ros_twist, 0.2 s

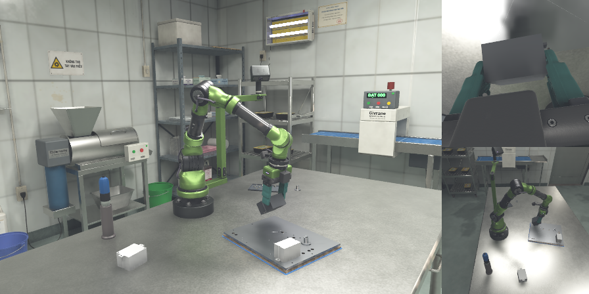R 356 50 876, -17 7 -98, -22 -97 -3, 66. Camera 948 -901 1259, -65 74 -18, 75 66 -2

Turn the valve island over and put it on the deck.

twist: {linear: {x: 0.063, y: -0.222, z: -0.001}, angular: {x: 0.21, y: 0.94, z: -0.06}}
gripper: {position: 0.056}
